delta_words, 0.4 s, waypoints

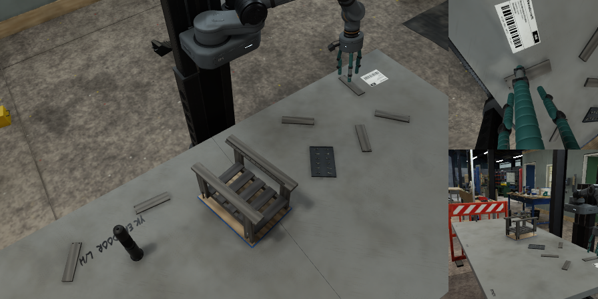R 481 1191 1295, 9 98 -16, 78 -17 -60, 71. Base. Camera 1242, -7 80 60, 100 8 0

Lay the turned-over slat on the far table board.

R right 2 up 7 near 8 tipaway 5 cw 33 tipright 3 close 1
